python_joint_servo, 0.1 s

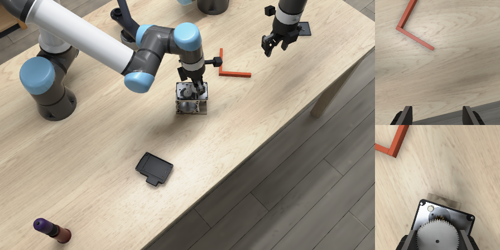R joints 32 10 113 129 85 -35, 423 -6 144, 4 14 -99, 92 -39 -2, 48. L joints 5 2 102 104 90 -10, 541 247 252, 0 0 -100, 25 97 0, 58. Camera 916 -481 1163, -34 30 -89, 66 75 0
right.servo_j([0.564, 0.172, 1.967, 2.247, 1.480, -0.602])
right.gripper.move(0.048)
left.servo_j([0.081, 0.032, 1.787, 1.819, 1.572, -0.176])
left.gripper.move(0.058)

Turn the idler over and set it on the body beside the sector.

right.servo_j([0.558, 0.172, 1.980, 2.253, 1.480, -0.608])
right.gripper.move(0.039)
